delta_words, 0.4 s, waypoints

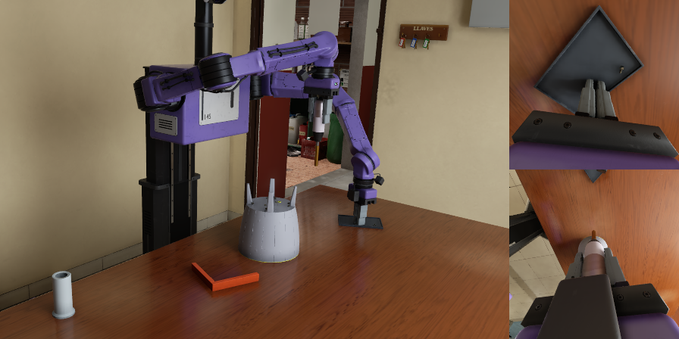R 204 241 1536, 0 100 0, 80 0 -60, 35. L 381 603 1646, 0 100 0, 46 0 -89, 7. Base. Camera 619, 1 26 97, 100 -4 0

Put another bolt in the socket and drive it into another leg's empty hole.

R up 1 close 11 L right 2 up 4 away 21 open 1
